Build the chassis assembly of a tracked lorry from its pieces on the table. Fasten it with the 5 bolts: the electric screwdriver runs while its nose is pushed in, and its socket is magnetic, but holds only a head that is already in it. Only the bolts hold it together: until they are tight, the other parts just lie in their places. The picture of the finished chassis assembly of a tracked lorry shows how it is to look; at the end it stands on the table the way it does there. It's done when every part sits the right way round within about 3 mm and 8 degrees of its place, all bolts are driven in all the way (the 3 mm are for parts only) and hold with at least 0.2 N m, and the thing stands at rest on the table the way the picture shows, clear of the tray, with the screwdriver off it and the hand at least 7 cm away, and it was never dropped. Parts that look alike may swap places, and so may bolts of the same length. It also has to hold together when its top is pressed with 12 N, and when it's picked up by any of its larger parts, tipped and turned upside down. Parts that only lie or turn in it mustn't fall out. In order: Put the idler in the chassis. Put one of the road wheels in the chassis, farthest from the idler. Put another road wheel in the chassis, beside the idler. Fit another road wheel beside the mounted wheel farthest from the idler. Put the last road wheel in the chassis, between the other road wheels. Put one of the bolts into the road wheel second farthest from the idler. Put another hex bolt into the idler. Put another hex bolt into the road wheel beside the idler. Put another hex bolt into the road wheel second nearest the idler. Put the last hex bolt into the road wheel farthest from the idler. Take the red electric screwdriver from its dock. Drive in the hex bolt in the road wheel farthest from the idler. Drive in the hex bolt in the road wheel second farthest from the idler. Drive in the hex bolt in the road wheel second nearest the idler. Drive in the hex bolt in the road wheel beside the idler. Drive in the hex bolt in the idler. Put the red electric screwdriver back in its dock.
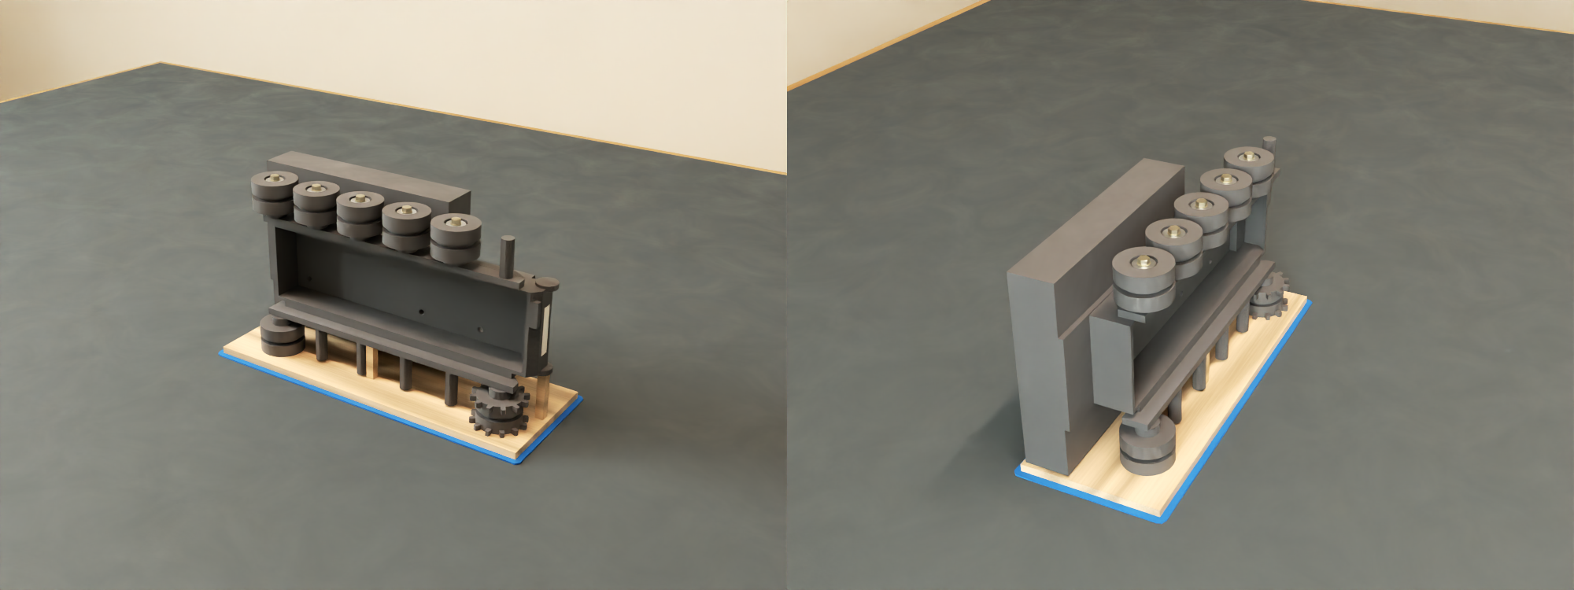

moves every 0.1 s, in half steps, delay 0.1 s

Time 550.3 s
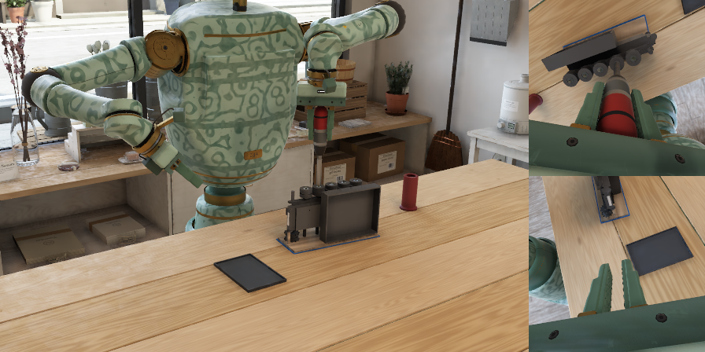C519 R469622593564571528541500409014e379578625 L536608629501600500401501511032e581544685

hold
hold
hold
hold
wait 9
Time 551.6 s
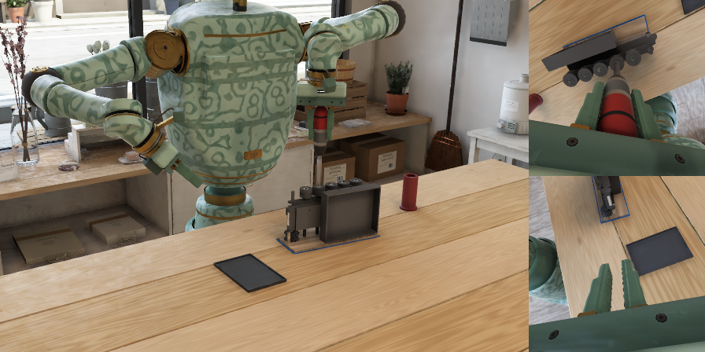C519 R469622593564571528541500409014e379578625 L536608629501600500401501511032e581544685

hold
hold
hold
hold
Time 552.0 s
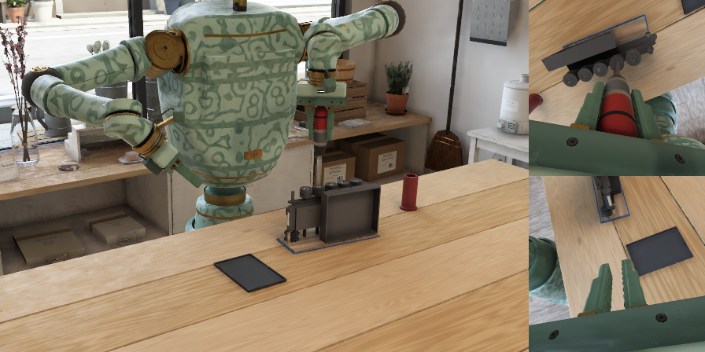C519 R469622593564571528541500409014e379578625 L536608629501600500401501511032e581544685

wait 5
L500508503
L500506503
L500504503
L503498503
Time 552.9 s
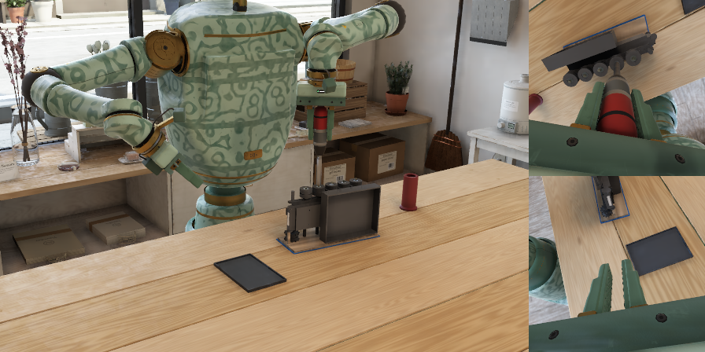C519 R469622593564571528541500409014e379578625 L536607629501600500401501511032e581544685

L503494503
L501490501
L500484503
L499474501
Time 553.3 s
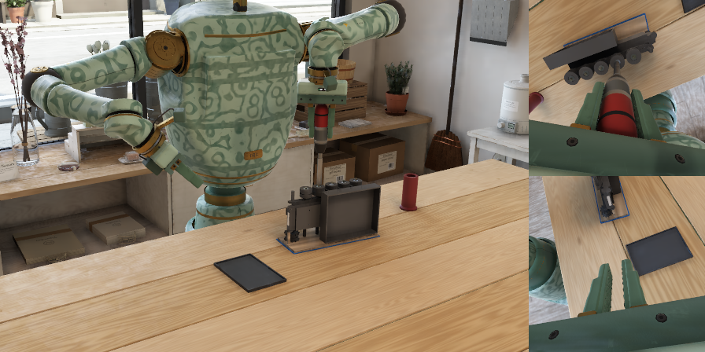C519 R469622593564571528541500409014e379578625 L537606629500600501401500511032e581543685

L499470501
L500468500
L500470500
L500476500
